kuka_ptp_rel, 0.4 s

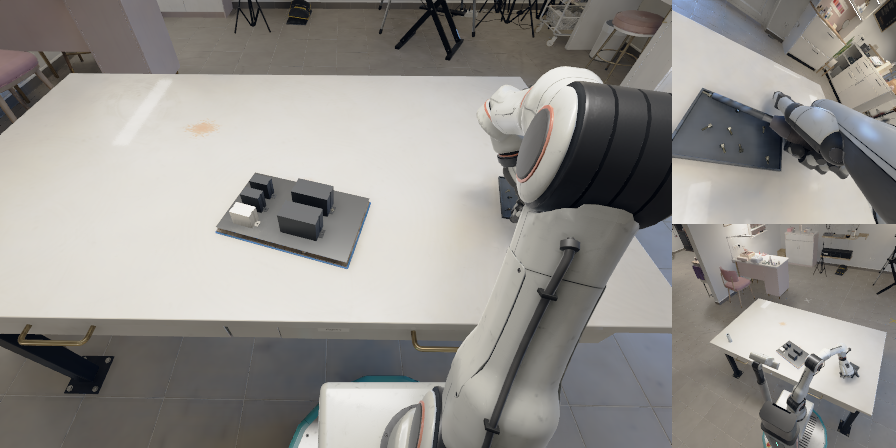R joints 18 23 98 -60 92 90, 506 -268 -15, -5 8 -100, -57 -82 -4, 0, tips 93 135 113, 30 48 103, 8 46 83, -16 48 83, -40 56 67. Torso joints 290. Base. Head 0 50. Camera 18 156 592, 64 0 -77, 0 -100 0

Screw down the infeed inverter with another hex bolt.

PTP_REL {A1 -0.03, A2 0.26, A3 -0.35, A4 -0.02, A5 0.12, A6 -0.08}
